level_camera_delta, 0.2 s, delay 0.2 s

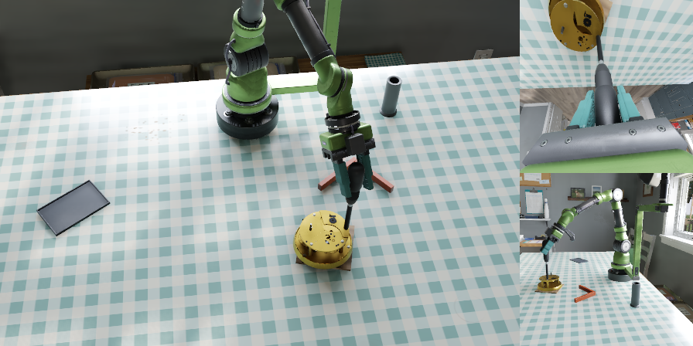R 191 987 803, 23 81 -54, 92 0 39, 39. Camera 1974, 0 76 65, 100 0 0

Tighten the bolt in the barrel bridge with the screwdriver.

R499505501501500501490
